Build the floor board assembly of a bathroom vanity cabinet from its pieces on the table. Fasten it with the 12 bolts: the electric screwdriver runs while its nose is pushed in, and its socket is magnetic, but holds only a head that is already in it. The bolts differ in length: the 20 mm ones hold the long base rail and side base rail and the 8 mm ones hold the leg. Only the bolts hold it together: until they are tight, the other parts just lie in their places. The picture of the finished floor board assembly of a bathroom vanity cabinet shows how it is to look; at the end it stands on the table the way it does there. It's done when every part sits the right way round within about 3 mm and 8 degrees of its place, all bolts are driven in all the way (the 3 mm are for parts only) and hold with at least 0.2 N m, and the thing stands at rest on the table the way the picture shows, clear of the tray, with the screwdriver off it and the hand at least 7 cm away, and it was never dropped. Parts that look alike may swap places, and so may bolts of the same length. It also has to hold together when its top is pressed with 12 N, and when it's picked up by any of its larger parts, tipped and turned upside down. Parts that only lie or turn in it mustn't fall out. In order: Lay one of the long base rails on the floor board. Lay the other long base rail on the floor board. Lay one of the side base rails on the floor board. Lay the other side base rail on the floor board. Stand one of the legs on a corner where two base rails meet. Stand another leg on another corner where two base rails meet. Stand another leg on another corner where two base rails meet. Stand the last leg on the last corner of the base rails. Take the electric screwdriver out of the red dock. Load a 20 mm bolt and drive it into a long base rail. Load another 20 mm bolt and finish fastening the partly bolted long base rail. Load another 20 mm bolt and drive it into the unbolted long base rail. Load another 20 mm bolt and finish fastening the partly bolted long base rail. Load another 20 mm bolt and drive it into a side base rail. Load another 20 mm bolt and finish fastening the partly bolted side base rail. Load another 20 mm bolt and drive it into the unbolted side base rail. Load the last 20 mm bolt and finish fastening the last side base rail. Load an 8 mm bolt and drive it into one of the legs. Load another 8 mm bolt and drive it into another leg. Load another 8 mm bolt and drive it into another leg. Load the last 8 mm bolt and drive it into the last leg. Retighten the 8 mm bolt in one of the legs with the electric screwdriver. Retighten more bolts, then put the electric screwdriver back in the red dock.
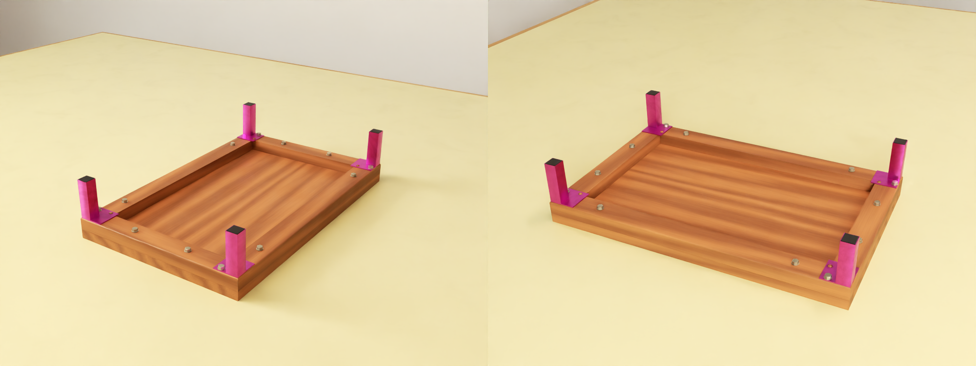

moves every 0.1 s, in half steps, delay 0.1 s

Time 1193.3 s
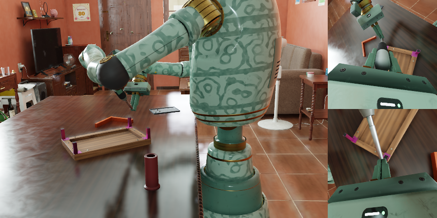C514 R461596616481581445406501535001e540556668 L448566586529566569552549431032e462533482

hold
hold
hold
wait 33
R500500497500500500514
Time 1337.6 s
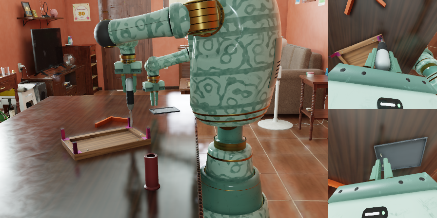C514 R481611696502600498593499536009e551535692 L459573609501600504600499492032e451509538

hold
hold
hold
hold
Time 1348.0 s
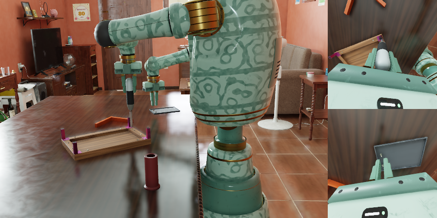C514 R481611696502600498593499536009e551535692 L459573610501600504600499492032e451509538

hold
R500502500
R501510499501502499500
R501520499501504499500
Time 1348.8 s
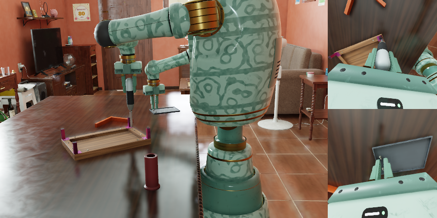C514 R482617696502600498594498533009e550537690 L459573610501600504600499492032e451509538

R500508500
R499504499
hold
R500500500
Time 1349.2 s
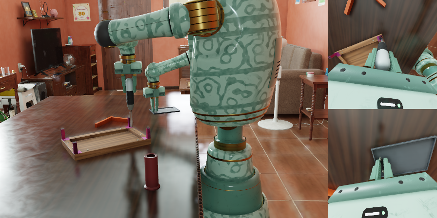C514 R482619696502600498594498533009e549538689 L459573610501600504600499492032e451509538

hold
hold
hold
hold
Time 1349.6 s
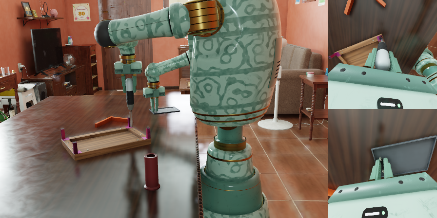C514 R482619696502600498594498533009e549538689 L459573610501600504600499492032e451509538

hold
hold
hold
hold
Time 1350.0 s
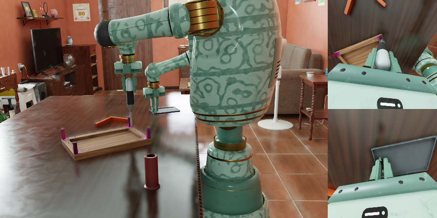C514 R482619696502600498594498533009e549538689 L459573610501600504600499492032e451509538

hold
hold
hold
hold
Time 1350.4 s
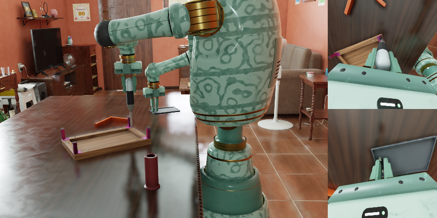C514 R482619696502600498594498533009e549538689 L459573610501600504600499492032e451509538

hold
hold
hold
hold
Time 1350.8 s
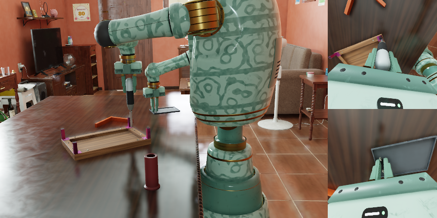C514 R482619696502600498594498533009e549538689 L459573610501600504600499492032e451509538

hold
hold
hold
hold
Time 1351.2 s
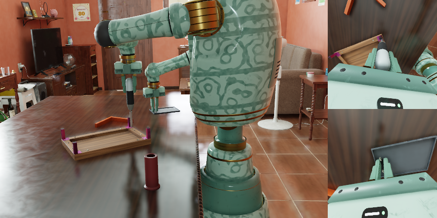C514 R482619696502600498594498533009e549538689 L459573610501600504600499492032e451509538

hold
hold
hold
hold
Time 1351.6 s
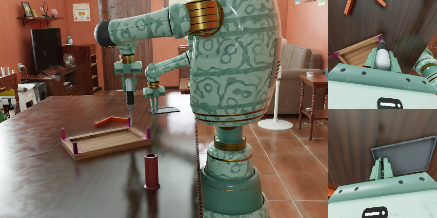C514 R482619696502600498594498533009e549538689 L459573610501600504600499492032e451509538

hold
hold
hold
hold
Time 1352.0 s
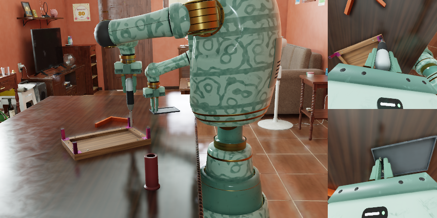C514 R482619696502600498594498533009e549538689 L459573610501600504600499492032e451509538

hold
hold
hold
hold
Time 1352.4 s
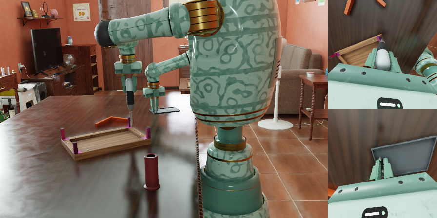C514 R482619696502600498594498533009e549538689 L459573610501600504600499492032e451509538

hold
hold
R500500500500500500491
hold
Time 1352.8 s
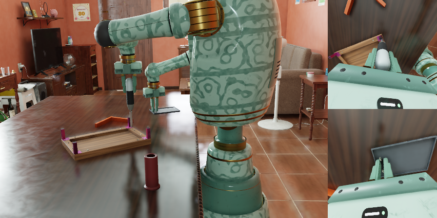C514 R482619696502600498594498533009e549538689 L459573610501600504600499492032e451509538

hold
hold
hold
hold
